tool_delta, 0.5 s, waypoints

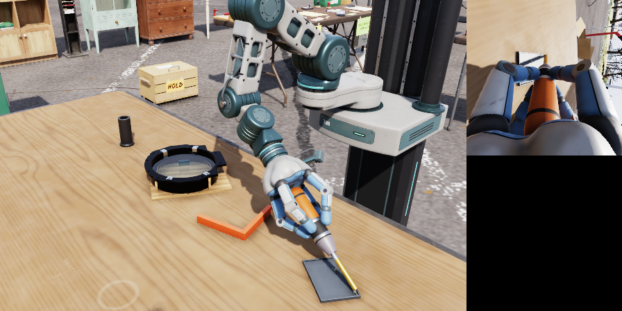R 165 511 703, 44 54 -72, -54 -48 -69, 27, tips 0 -23 156, 25 0 156, 0 23 157, -23 0 157. Base. Camera 1354, 0 45 89, 100 0 0

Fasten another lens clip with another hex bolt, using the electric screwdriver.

R502501496501500485486t499526486i459497471m495458469r543498468 B500500501
